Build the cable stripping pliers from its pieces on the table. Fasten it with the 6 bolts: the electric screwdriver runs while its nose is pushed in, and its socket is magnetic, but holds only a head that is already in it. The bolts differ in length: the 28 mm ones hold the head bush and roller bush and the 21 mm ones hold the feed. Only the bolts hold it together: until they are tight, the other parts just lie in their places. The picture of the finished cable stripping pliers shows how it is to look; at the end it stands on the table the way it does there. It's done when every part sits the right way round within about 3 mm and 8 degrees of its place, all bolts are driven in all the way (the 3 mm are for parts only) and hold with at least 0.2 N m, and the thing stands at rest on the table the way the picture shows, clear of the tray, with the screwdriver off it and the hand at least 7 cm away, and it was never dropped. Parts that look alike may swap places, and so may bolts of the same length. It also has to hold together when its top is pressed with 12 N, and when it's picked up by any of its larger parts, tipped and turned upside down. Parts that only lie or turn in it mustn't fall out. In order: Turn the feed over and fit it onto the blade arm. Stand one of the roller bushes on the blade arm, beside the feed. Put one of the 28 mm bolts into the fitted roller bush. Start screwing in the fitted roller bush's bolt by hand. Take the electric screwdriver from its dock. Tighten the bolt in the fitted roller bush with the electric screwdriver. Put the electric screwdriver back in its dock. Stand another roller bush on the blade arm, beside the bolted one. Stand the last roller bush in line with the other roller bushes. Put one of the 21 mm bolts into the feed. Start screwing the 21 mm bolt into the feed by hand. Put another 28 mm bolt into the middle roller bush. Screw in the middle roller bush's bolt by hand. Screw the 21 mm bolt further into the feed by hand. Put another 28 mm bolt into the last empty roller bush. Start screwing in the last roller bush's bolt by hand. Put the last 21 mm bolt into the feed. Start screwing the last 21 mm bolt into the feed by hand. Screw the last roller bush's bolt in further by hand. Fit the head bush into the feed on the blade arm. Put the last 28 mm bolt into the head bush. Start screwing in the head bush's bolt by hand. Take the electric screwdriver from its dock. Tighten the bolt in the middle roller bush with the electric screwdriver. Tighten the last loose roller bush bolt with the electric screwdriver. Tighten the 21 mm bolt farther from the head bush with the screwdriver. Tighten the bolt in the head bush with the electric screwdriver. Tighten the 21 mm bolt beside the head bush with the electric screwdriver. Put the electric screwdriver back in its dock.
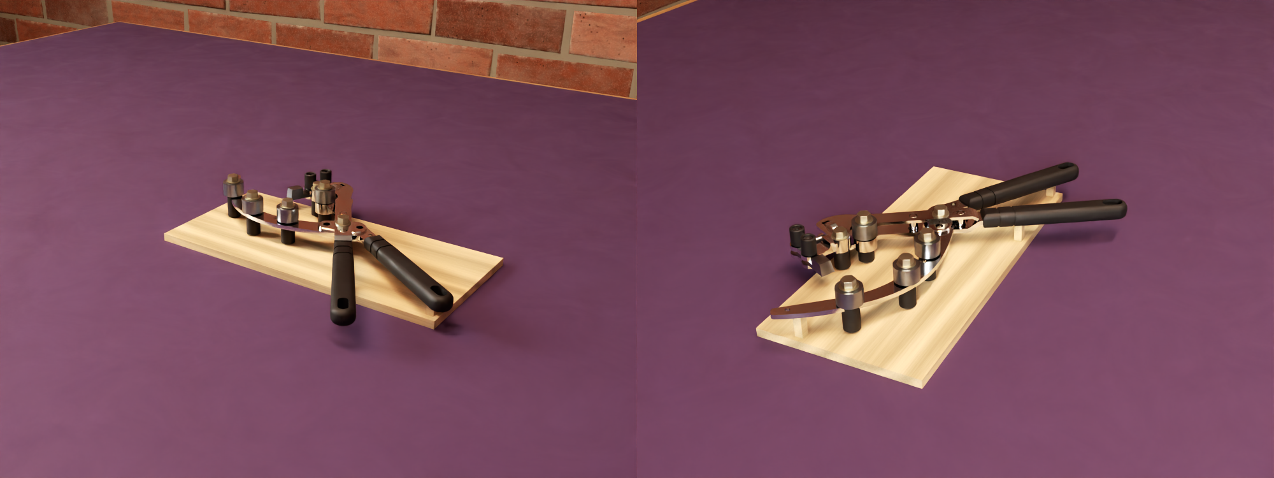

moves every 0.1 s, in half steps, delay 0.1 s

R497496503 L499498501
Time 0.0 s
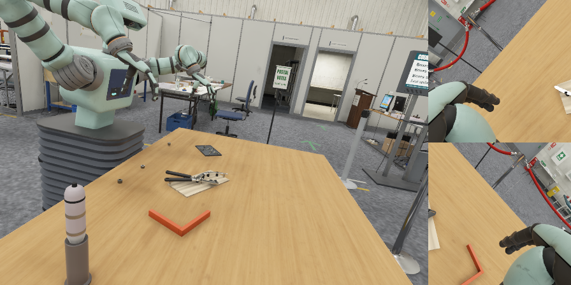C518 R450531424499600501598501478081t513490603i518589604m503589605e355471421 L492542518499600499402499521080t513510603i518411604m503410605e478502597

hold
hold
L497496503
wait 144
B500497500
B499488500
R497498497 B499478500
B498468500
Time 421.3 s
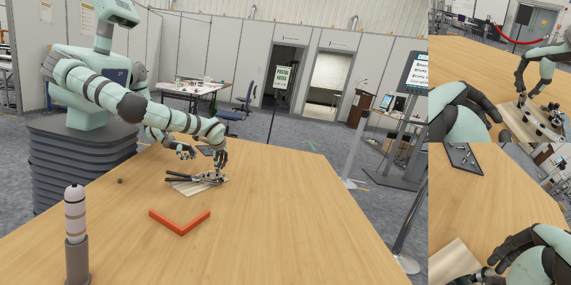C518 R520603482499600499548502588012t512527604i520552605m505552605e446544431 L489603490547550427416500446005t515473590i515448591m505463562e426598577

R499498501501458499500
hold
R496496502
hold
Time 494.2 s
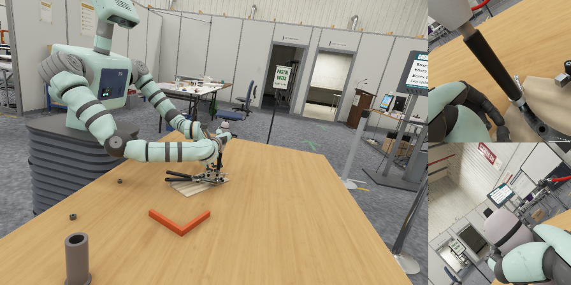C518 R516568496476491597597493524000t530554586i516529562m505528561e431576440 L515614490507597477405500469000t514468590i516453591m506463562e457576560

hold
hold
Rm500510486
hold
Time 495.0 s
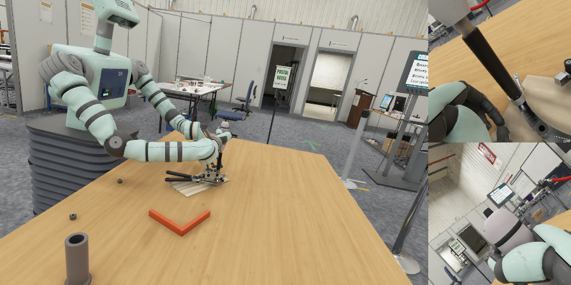C518 R516568496476491597597493524000t530554586i516529562m505528561e431575439 L515615491507597477405500469000t514468590i516453591m506463562e456576561

R497492500m500509485
R497490500 L499502499
R499482501
R499476501t499509494
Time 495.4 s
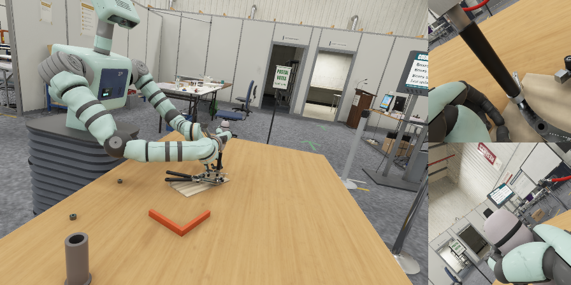C518 R516567496476490597597493524000t530554586i516529562m505528561e431576439 L515616491507597477405500469000t514468590i516453591m506463562e456576560

R497480500 Lt501501502i500499501
R497486500 L497500500
R497490500e503494494 L497496500
L499492501i499499501
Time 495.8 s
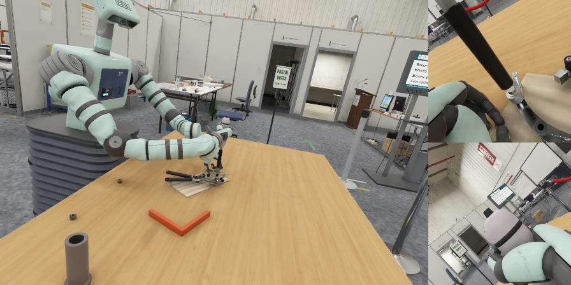C518 R516563496476490596597493524000t531554586i516529562m505528561e431575438 L515616491507597477405500469000t515468590i516453591m506463562e456576560

L499490501t500502501
Rt498509494 L497490500t500501500
R496496502 L497492500
Lt500499499i500501499
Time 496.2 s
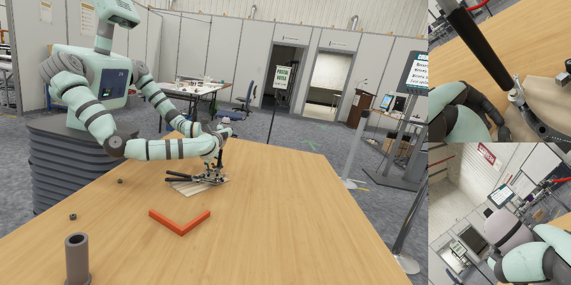C518 R516563496476490596597493524000t531554586i516529562m505528561e431575437 L515614490507597477405500469000t515469591i515452592m506463562e456576560

hold
hold
hold
Rt497509494
Ri501510481
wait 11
Ri502510481
hold
hold
hold
hold
hold
hold
hold
hold
hold
Rm500509484
hold
hold
hold
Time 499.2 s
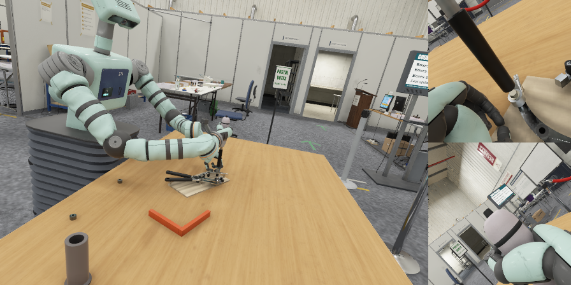C518 R516563496476490596597493524000t530554586i516529562m504528561e431575438 L515614490507597477405500469000t515468590i515453591m506463562e456576560

hold
hold
hold
Rm500509485
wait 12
Rt499509494
R496492502 L499494501
R496484499 L497488503
R494470495 L499474504
R491452486 L500460511
R486438471 L499444521e512492514
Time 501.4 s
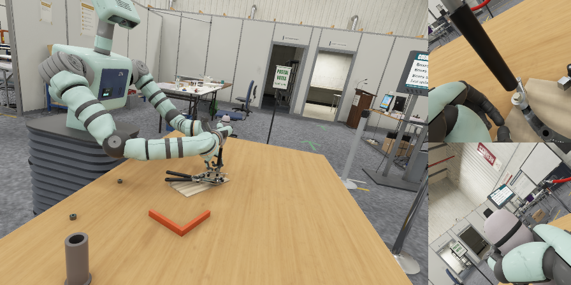C518 R516559495476490596597493524000t531554586i516529562m504528561e430574434 L516611491507597477405500469000t515468590i515453591m506463562e457576561

R481432458 L500432530
R478434453500502500500t498509494 L501422537
R475444441500508500500 L500420541
R469462428500516497500 L500426538e510488512
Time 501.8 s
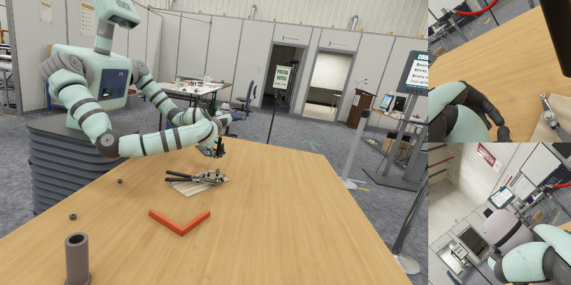C518 R512546485478490597597493521000t531554586i516529561m504528561e427571423 L516596498507597477405500469000t515468590i515453591m506463562e458575565

R463478416500522497500 L500438530
R457488408500526500500m500510486e431508439 L498460517
R455494404500528500500t497509494 L497480509
R458498404501528499500
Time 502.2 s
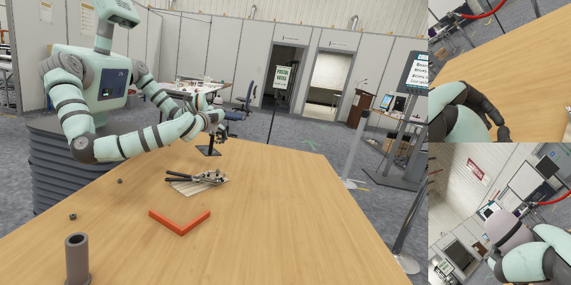C518 R504542465496490599600493503000t531555586i516529561m504528561e411573409 L516585503507597477405500469000t515468590i515453591m506463562e459574567

R458500407501528499500 L497496503
R458498410500528500500
R460498411499528499500
R460500411499528499500m501510486
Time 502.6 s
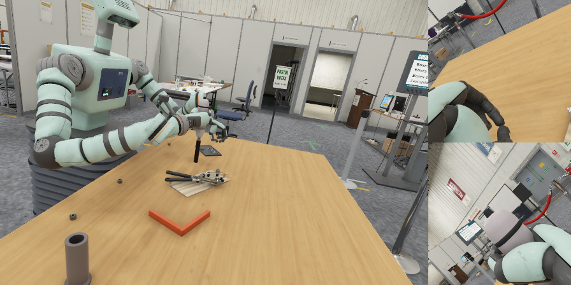C518 R497542446516489598598493484000t530555586i516529561m504528561e398574403 L516585504507597477405500469000t515468590i515453591m506463562e459574567

R460500411500530500500
R460500411500530500500e433496481
R461500409499530499500
R461498409499530499500
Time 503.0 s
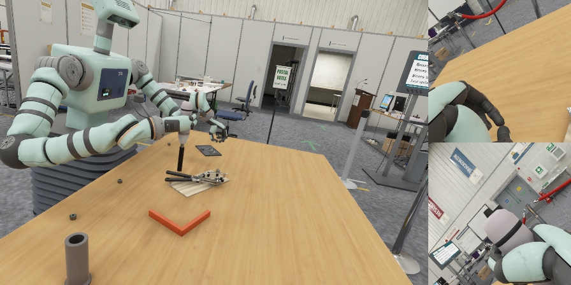C518 R488543423540490591591493459000t530555585i516529561m505528561e378573397 L516585504507597477405500469000t515468590i515453591m506463562e460574566

R463496411501530499500
R460498411501530499500m500510486
R458500410500530500500
R460502408500530500500
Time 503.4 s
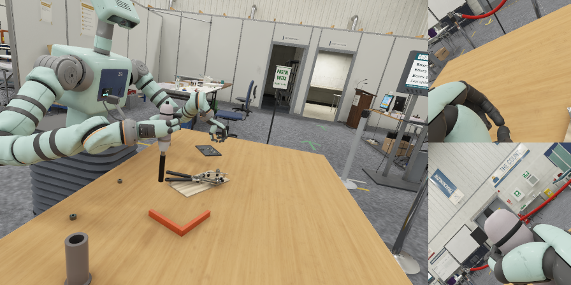C518 R480543402559489580579492440000t530555585i516529561m505528561e366572397 L516585503507597477405500469000t515468590i515453591m506463562e460574566

R461502409499530499500
R460502411499532499500
R460504411500532500500e463486499
R460502408500532500500m499510486
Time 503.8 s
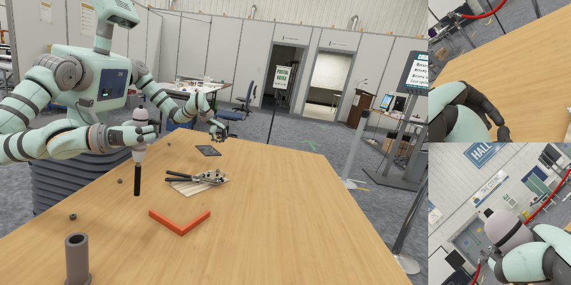C518 R472544381576489564564492423000t530555585i516529561m505528561e357571398 L516585503507597477405500469000t515468590i515453591m506463562e460574566

R460498408499532501500
R461500409499532501500
R461500412500530500500
R465502421500528500500
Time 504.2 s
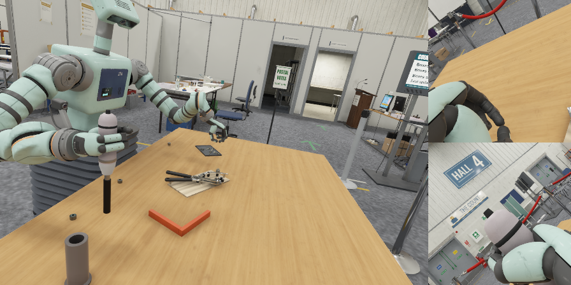C518 R464544361588489545545491411000t530555585i516529561m504528560e353569397 L516585503507597477405500469000t515468590i515453591m506463562e460574567

R472506436500522500500
R482512461500514500500t498509494
R491512483499508501500m501510486
R496506496
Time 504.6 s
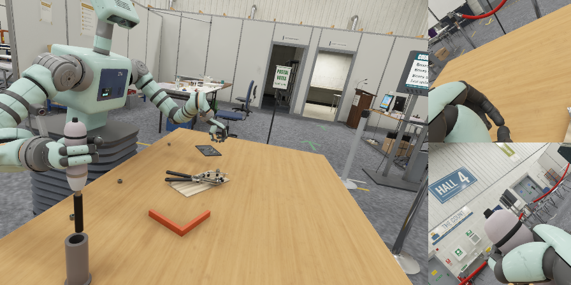C518 R460547348593488534533491406000t530555585i516529561m504528560e353571398 L516585503507597477405500469000t515468590i515453591m506463562e460574567

R496500502
R497498503501502501500
hold
hold
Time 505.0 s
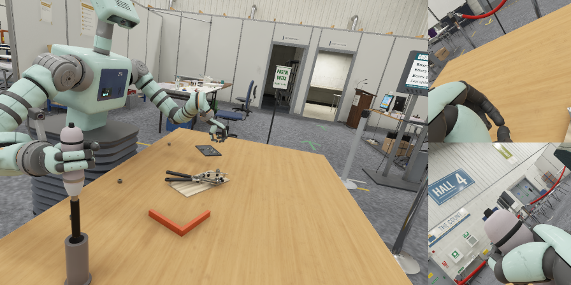C518 R460548348594489532531492405000t530555585i516529561m505528561e353570398 L516585503507597477405500469000t515468590i515453591m506463562e460574567

R499496501499500501500
hold
hold
hold
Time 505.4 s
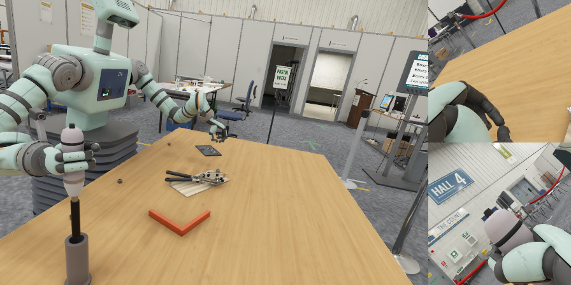C518 R460548348594489532531492405000t531555585i516529561m505528560e353570398 L516585503507597477405500469000t515468590i515453591m506463562e460574567

Rm500510486
hold
hold
Rt499509494
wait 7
R497496503
R497500503t498509495
R499502504
R499504504
R499504504t497509494
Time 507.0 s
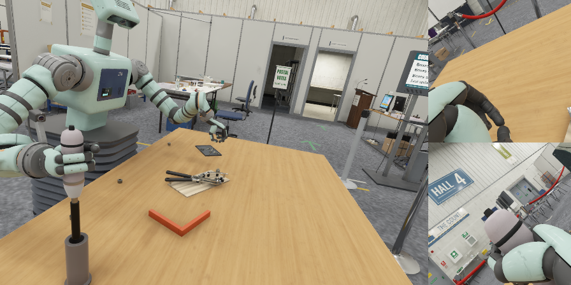C518 R460549348594489532531492405000t531555586i516529561m505528560e353571399 L516585503507597477405500469000t515468590i515453591m506463562e460574567

R497504503
R497506503m499510487
R497506503
R499504504
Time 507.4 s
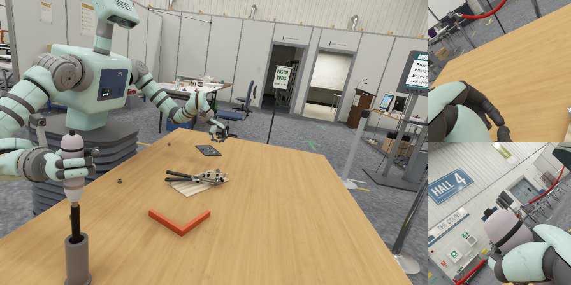C518 R459552348594489532531492405000t530555586i516529561m504528561e354574401 L516585503507597477405500469000t515468590i515453591m506463562e460574567

R500500503
hold
Ri502510482m500510486
hold
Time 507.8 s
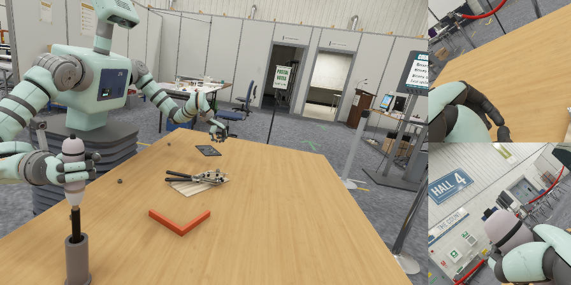C518 R460553348594489532531492405000t530555586i516529561m504528561e355575401 L516585503507597477405500469000t515468590i515453591m506463562e460574567

hold
Rm501510486
R497496503
R497502503
R497512503
R497532503
R497550503
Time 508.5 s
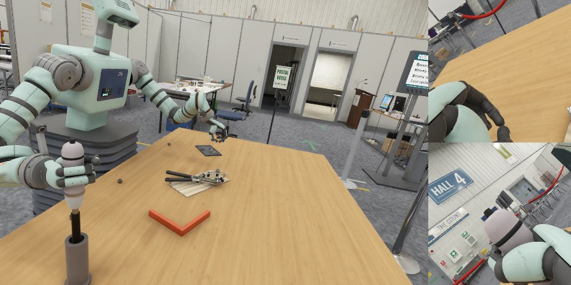C518 R459556348594489532531492405000t530555586i516529561m505528561e356577403 L516585503507597477405500469000t515468590i515453591m506463562e460574567

R497554503
R500548503
R499536501
R497524503
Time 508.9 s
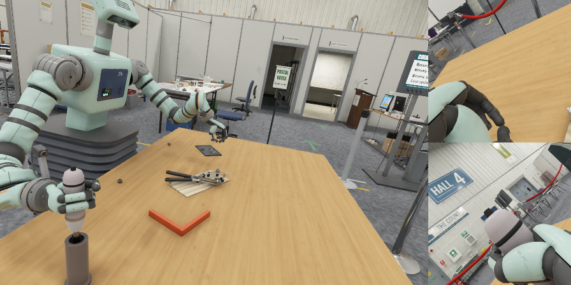C518 R459569348594489532531492405000t530555586i516529561m505528561e363587411 L516585503507597477405500469000t515468590i515453591m506463562e460574566

R497514503
R499504504
hold
Rm500510486
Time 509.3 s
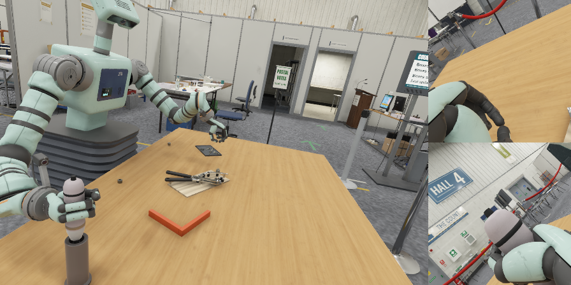C518 R459571348594489532531492405000t530555586i516529561m505528561e364588413 L516585503507597477405500469000t515468590i515453591m506463562e460574567

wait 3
R499496501
R499498501
R499500501m499510486
R499504501
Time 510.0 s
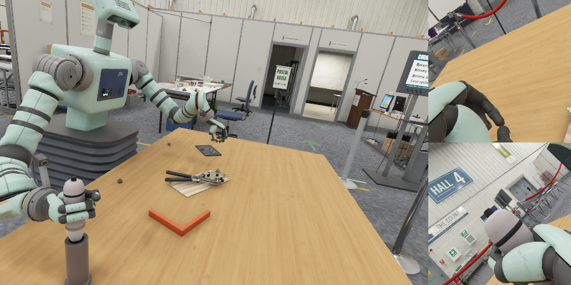C518 R459572348594489532531492405000t530555586i516529561m505528561e365588413 L516585503507597477405500469000t515468590i515453591m506463562e460574567

R497504503
R499502504
R499502504
R497502503
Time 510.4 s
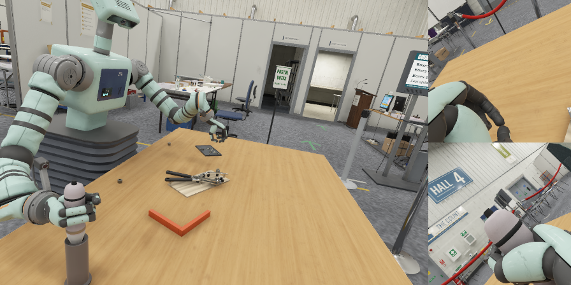C518 R459574348594489532531492405000t530555586i516529561m504528561e366589414 L516585503507597477405500469000t515468590i515453591m506463562e460574567

Rt498509494m500509486
R499496501
hold
Rm501510486
hold
R497496503t499500500i501506493m500504495
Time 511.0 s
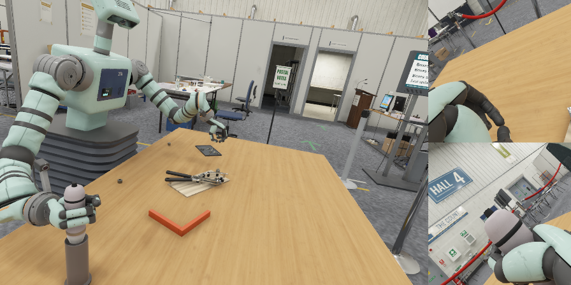C518 R459574348594489532531492405000t530555586i516529561m505528560e366589414 L516585504507597477405500469000t515468590i515453591m506463562e460574566

Rt499496504i501502501m500503498
Rt497483514i501505523m500504511
Rt492461519i502526541m499525536
Rt486448513i503556538m499550541
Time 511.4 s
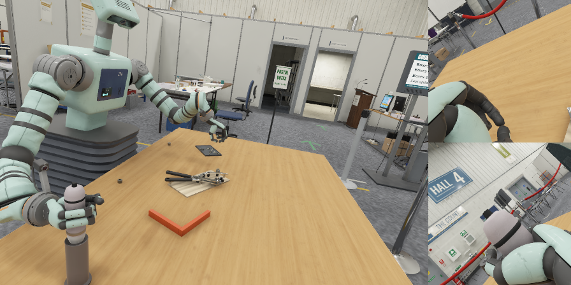C518 R459575348594489532531492405000t530543596i517530574m505529568e366589414 L516585503507597477405500469000t515468590i515453591m506463562e460574566

Rt485454504i501554520m499556530
Rt490474499i500536501m500539510
Rt494486497m500516500
Rm500507499
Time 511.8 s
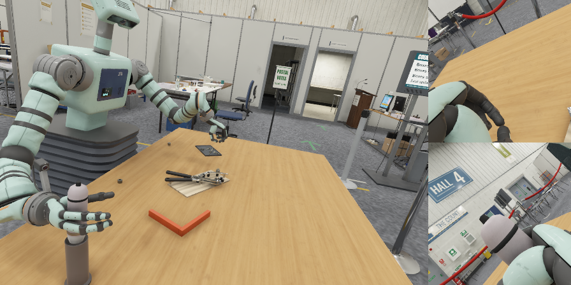C518 R459574348594489532531492405081t514493605i518588605m504585606e366589414 L516585504507597477405500469000t515468590i515453591m506463562e460574566

hold
Ri500501500
hold
Rm500501500
Rt500501500i500498500m500498500
Rt500503501i500498501m500499500
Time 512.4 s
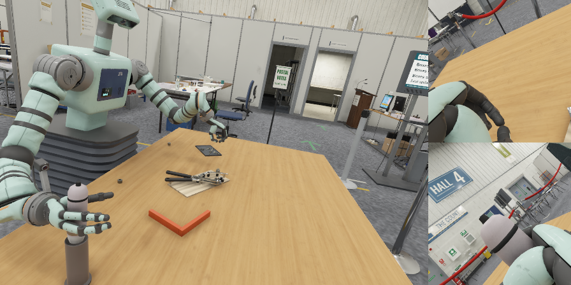C518 R459575348594490532531492405081t513490603i518588604m504589605e366589414 L516585504507597477405500469000t515468590i515453591m506463562e460574566

Rt500515503i499490502m500492500
R492496500t500502501i500499500m500498500
R483496498i500501499m500499500
R472496495
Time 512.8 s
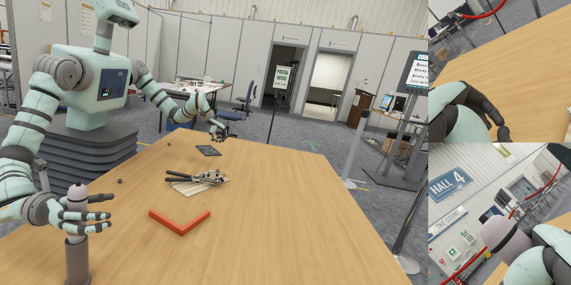C518 R458575348594490532531492405074t513497605i518582606m504584605e365589414 L516585504507597477405500469000t515468590i515453591m506463562e460574566

R461496492
R451496485i500501500
R440496480
R431496477
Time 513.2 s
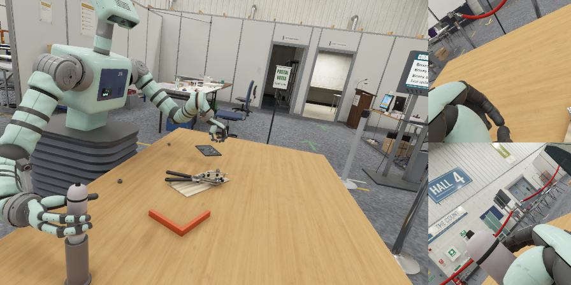C518 R451575345594490532531492405080t513493604i518585605m504586605e361588414 L516585504507597477405500469000t515468590i515453591m506463562e460574566

R427496479
R434496483
R446498485
R466498490
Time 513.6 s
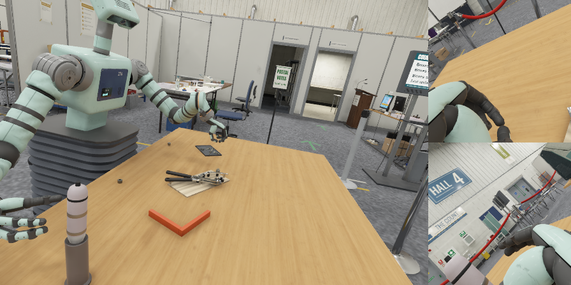C518 R434575340594490532531492405080t513493604i518585605m504586605e353586414 L516585504507597477405500469000t515468590i515453591m506463562e460574566

R486496498
R496496502
hold
hold
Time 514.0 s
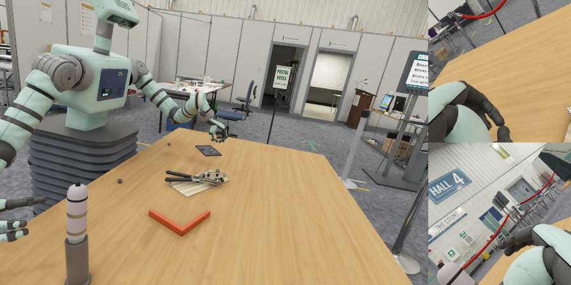C518 R431575339594489532531492405080t513493604i518585605m504586605e353586414 L516585504507597477405500469000t515468590i515453591m506463562e460574566

R499496501
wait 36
Rm500499500
Rt500499500i498501500m500484498
Rt500498499i497503499m500464487
Rt500497499i496503499m501456467
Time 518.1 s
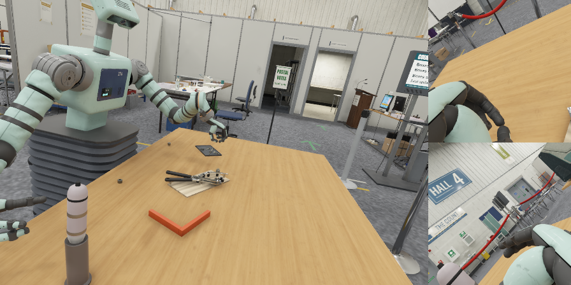C518 R431575338594489532531492405074t513492604i516587605m504569602e353586414 L516585504507597477405500469000t515468590i515453591m506463562e460574566

Ri497502499m502468464
Rm501486474
hold
Rm500498494
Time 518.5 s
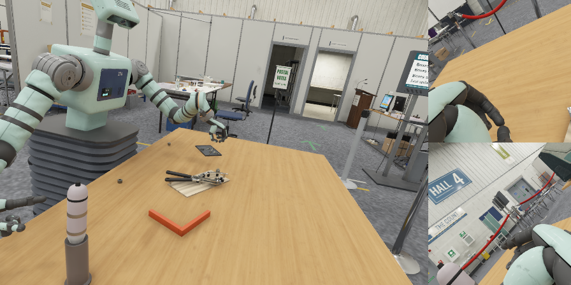C518 R431575338594489532531492405060t513490603i513589604m505537567e353586414 L516585504507597477405500469000t515468590i515453591m506463562e460574566

Rm500499496
hold
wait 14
Rt500509501i499495501
R499496504500498500500t500515501i499490501
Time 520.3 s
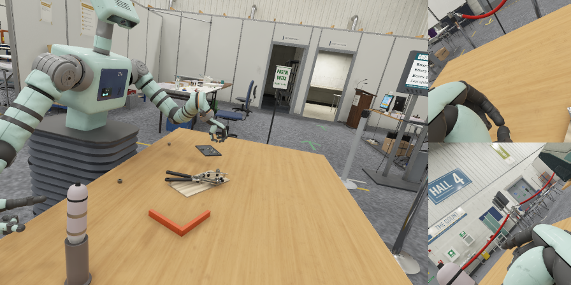C518 R431575338594489532531492405060t513490603i513589604m505536563e353586414 L516585504507597477405500469000t515468590i515453591m506463562e460574566

R497498509499494504500t500515501i500489501
R495498512495488512500t500512500i500488500
R494500519492484517500t500512500i500487500
R492502523491480522500t500513500i500487500
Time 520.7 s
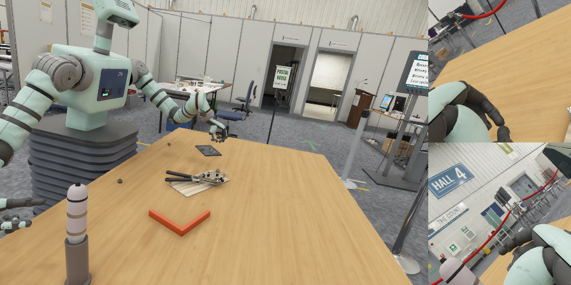C518 R431575340593494537536492407038t513505605i513577605m505536563e351584413 L516585504507597477405500469000t515468590i515453591m506463562e460574566

R492504526488476524500t500507500i500487500
R494506527487476526500t500502500i500495500
R494506527485476525500t500501500i500495500
R494504527484476523500t500503500
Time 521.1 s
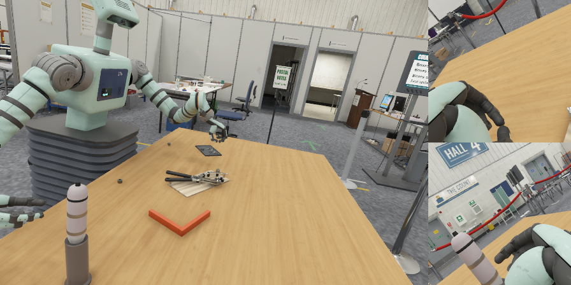C518 R429578346583517553555492417021t513516605i513562605m505536563e345577407 L516585504507597477405500469000t515468590i515453591m506463562e460574566

R494504527484476523500t500502500m500501499
R494504527482476522500t501513497i502487497m500500498
R495504528481474521500t502524493i503476492m500500497
R495506528481474521500t500499500i500502500m500500501
